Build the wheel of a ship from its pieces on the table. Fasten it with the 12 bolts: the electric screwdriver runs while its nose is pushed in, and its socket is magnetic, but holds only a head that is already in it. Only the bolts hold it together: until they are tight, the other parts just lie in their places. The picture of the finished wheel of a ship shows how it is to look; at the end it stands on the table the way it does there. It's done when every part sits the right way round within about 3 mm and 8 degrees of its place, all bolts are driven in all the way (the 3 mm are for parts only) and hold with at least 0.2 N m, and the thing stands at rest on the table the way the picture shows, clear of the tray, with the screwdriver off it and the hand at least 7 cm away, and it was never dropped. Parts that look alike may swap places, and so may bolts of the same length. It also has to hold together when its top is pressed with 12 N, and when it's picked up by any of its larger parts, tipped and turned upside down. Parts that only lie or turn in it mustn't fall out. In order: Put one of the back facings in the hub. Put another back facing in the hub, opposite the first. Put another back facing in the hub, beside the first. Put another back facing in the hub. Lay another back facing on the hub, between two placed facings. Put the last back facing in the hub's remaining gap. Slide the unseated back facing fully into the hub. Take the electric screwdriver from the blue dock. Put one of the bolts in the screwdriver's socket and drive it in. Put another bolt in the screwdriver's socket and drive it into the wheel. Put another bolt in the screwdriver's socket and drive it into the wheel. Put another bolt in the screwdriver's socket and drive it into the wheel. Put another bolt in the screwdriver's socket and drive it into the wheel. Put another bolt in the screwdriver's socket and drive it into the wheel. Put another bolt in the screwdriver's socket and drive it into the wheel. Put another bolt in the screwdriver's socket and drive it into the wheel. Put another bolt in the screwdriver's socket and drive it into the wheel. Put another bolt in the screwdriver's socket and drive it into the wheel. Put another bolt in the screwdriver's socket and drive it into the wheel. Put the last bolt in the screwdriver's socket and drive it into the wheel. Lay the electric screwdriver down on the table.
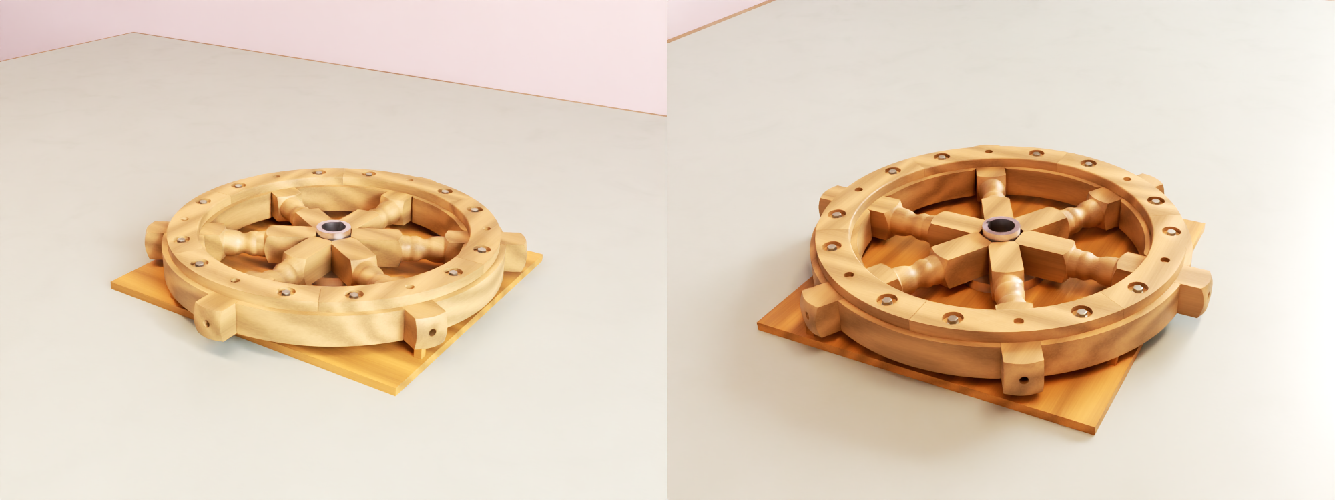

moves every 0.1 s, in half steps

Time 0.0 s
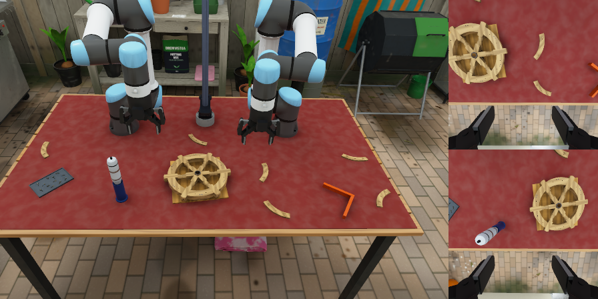C540 R436665466499600500600501504085 L535675469500600500600500504085

hold
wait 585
L501506504500500500460
L507516513500502500460
L516532526500504500460
L523552541500506500486
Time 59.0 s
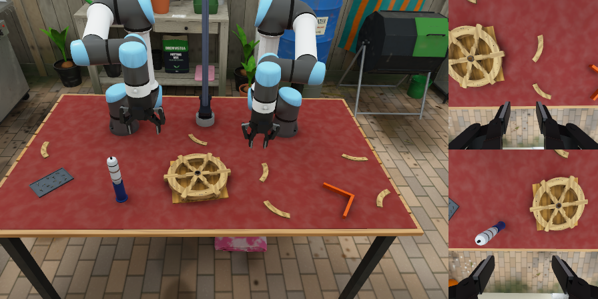C540 R436665466499600500600501504085 L537681473500600500600500501036

L528566549500508500500
L535572556500508500500
L537574557500510500500
L535580557499510498500
L535584557499510498500
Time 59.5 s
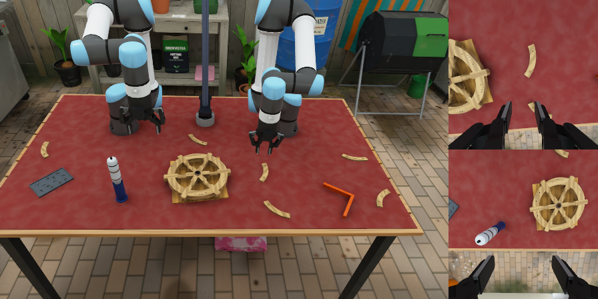C540 R436665466499600500600501504085 L546702488500600500600500493037

L534582554500510500500
L533582550498508501500
L528586548499508498500
L523580541499510498500
L518570527500510500500
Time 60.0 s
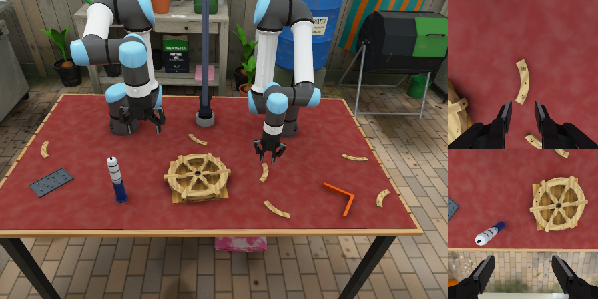C540 R436665466499600500600501504085 L554724500499600500599501484037

L512558517500506500500
L505544509499504498500
L501528504
L501512502
hold
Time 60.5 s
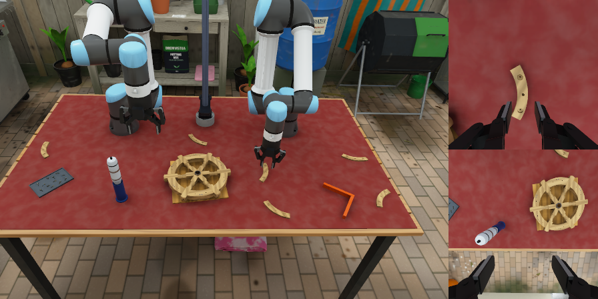C540 R436665466499600500600501504085 L555733502500600500598500481037

hold
hold
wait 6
L500506500
L501518502
L499530504
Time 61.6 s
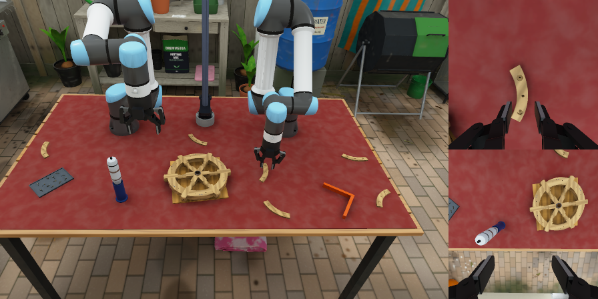C540 R436665466499600500600501504085 L555735502500600500598500481037

L502540506
L501538504
L501528502
L501516502
L500508500
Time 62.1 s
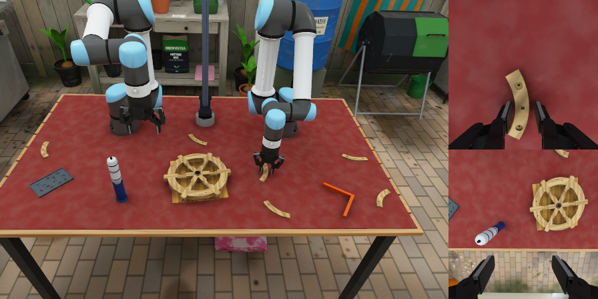C540 R436665466499600500600501504085 L555743503500600500598500481037

hold
hold
L500498500500500500492
hold
L500500500
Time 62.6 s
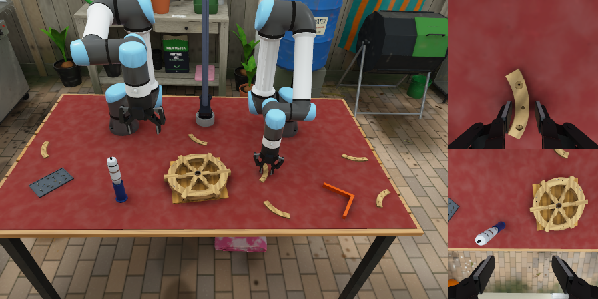C540 R436665466499600500600501503085 L555743503500600500598500481037

hold
hold
hold
L500500500500500500479
hold
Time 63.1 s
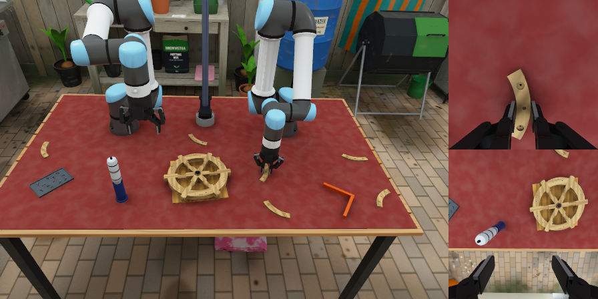C540 R436665466499600500600501504085 L555743503500600500598500481022

hold
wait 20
R500500500500500500460
R503504508500498500460 L500492500
R509512520500496500460 L497478499
R518522538500492500483 L496456499500498500500
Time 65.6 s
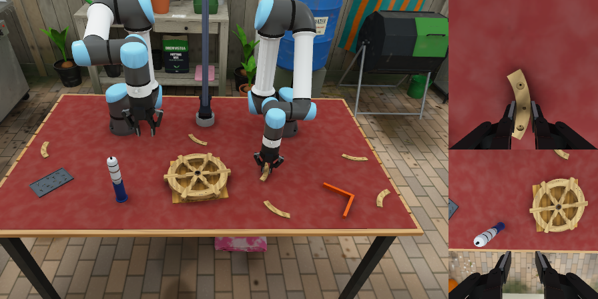C540 R437666468499600500600501505044 L555741503500600500598500481022

R522532556500486500500 L491438499500494500500
R526538567500482500500 L480424497500490500500
R531542574500482500500 L464418496500488500500
R532546578500482500500 L444428492503486501500
R531546582499480498500 L424446489503484501500
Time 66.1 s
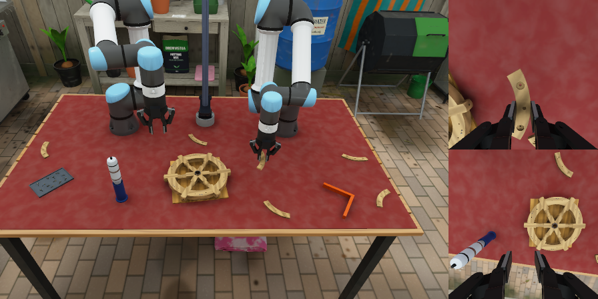C540 R444677486498600500598502520037 L547721502500600499600500490022

R531548582499478498500 L412468487501482502500
R531546582500480500500 L405486485499482503500
R531548580500480500500 L404502486501484502500
R533546580499480498500 L404510486501484502500
R535548579501480497500 L407522484499484504500
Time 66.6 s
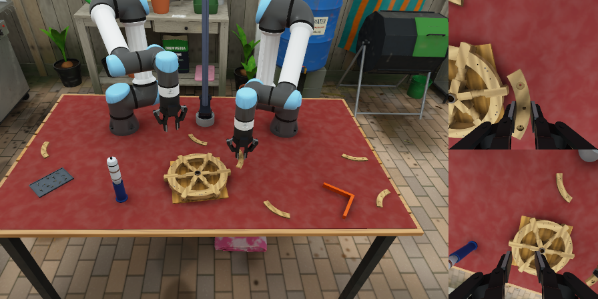C540 R453690508499600499592502539037 L522718498501600500600499507022

R534548577502480499500 L416532485499484504500
R533552580502480499500 L435540489499486503500
R533554582499480498500 L455546493499490503500
R533552580499480498500 L477544495499494503500
R535554579502480499500 L491536499499496503500
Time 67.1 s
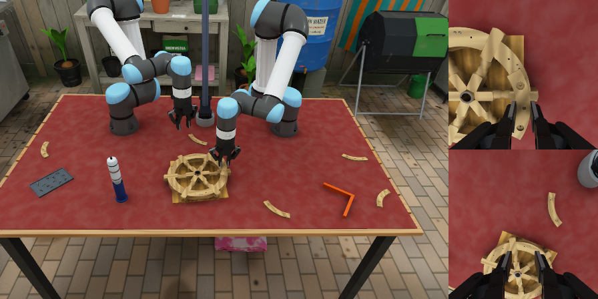C540 R462704530499600499583502556037 L507728495499600500598501517022

R534558577502480499500 L497522499
R533562573501480497500
R528562566501480497500
R524566562501480497500 L500500500
R520564550499480498500
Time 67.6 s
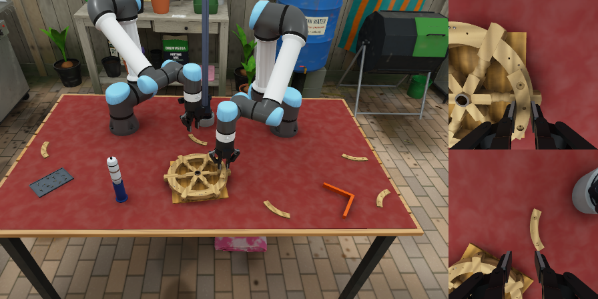C540 R470721549499600499571502571037 L506731495499600499598502518022

R513556536499484498500
R507544521501488497500
R505534509502492499500
R501522504502496499500
hold
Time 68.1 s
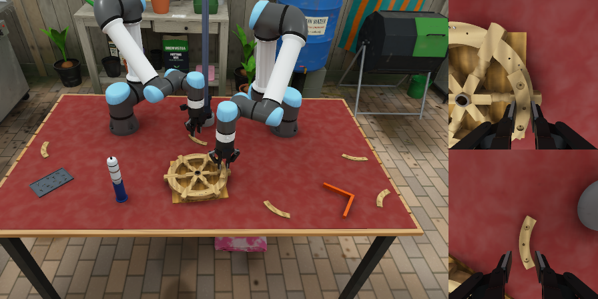C540 R472732555499600499563502578037 L506731495499600499598502518022

hold
hold
hold
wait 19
R500506500 L500502500
R501520502 L503506501
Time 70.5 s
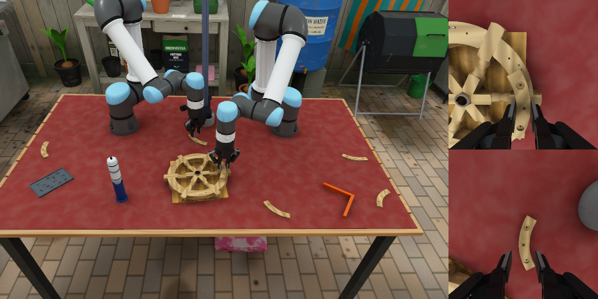C540 R472734555499600499563501578037 L506731495499600499598502518022

R501532504499500498500 L503510501
R501540502 L503512501
R500538500 L501512502
R502528499 L501510502
R501516502499500498492 L501508502
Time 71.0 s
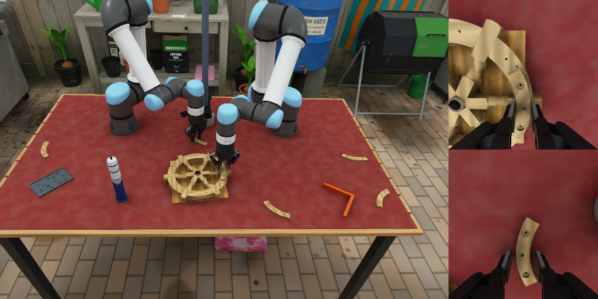C540 R473743555500600499563501578037 L507734495499600499598501518022

L500506500
R500502500500500500500 L500504500
hold
R500500500
R500500500500500500480
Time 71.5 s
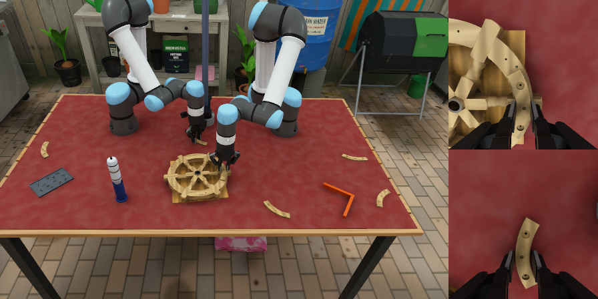C540 R473743555500600499563501578029 L507734495499600499598501518022

hold
hold
hold
hold
hold
hold
hold
hold
hold
hold
R500500500
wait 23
L500504500500500500514
L500504500500500500511
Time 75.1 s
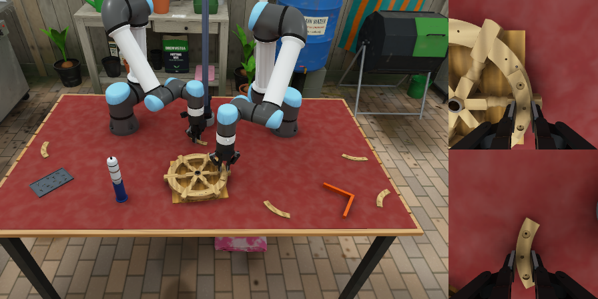C540 R473743555500600499563501578023 L507734495499600499598501518023

hold
hold
R500492500 L500492500
R500478500 L502476499
R499458496500504500500 L504456494500496500500
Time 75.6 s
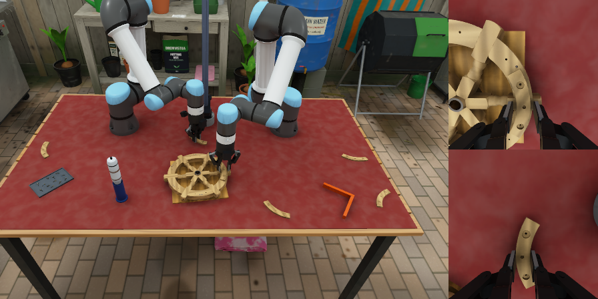C540 R473741555500600499563501578023 L507732495499600499598501518033

R499438490500508500500 L512436487500492500500
R493426475501512502500 L529430473500486500504
R486424456501518502500 L548438457500482500500
R482432436501522502500 L565454443502478499500
R477448423501524502500 L571474437502476499500
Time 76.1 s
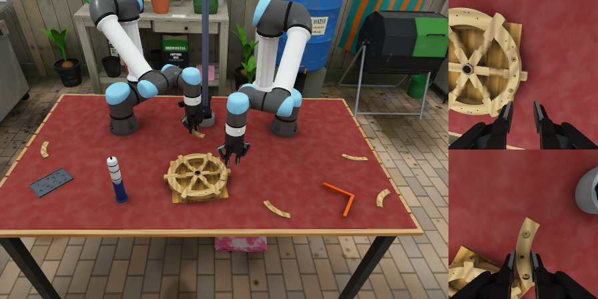C540 R470723546501600499573500568023 L517716486498600499595502532034

R473462412501524502500 L576490433501474497500
R470478411499524503500 L576500435501474497500
R472488408499524503500 L576504433499474498500
R475494407498524501500 L574510433499476498500
R473500408498524501500 L574516433499476498500
